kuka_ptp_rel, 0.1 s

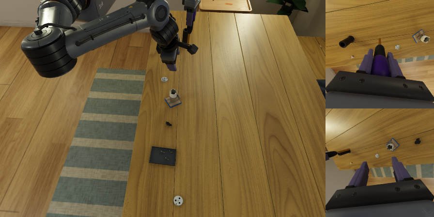R joints 114 65 -105 121 -67 20 -30, 441 -227 329, 10 40 -91, 4 -91 -40, 60. L joints 123 21 -119 107 -65 24 -15, 456 93 304, 0 0 -100, -17 -98 0, 34. Torso joints 751. Base. Camera 552 -871 918, -14 56 -81, 97 24 0

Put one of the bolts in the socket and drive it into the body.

R: PTP_REL {A1 -0.03, A2 -0.03, A3 0.01, A4 0.01, A5 0.05, A6 -0.02, A7 0.05}
L: GRIP(0.0)
SET_base({forward -4.7, left -8.9, turn_left -3.32})
